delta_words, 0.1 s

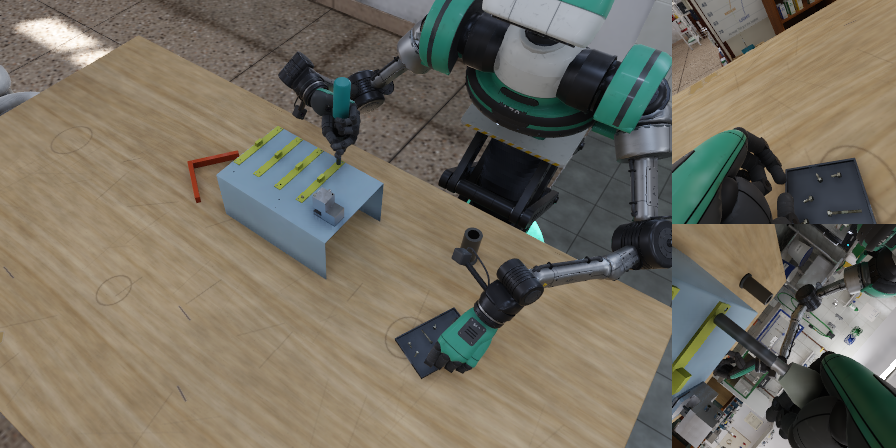R 1 774 804, -4 11 -99, 99 16 -2, 0, tips 16 50 120, 24 46 124, 5 37 119, -10 39 73, -22 38 71. L 190 968 456, -17 97 15, 67 0 74, 2, tips 17 -35 106, 18 -60 108, 6 -44 74, -10 -40 66, -21 -39 60. Base. Camera 1013, -1 78 62, 100 1 0

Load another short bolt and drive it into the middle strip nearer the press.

R right 1 up 8 away 1 tipaway 0t514528482i490476485m499494496r500501492l502502489 L up 1 away 1 close 1t500500500i500501500m500500500r500500500l500500500 B500500500
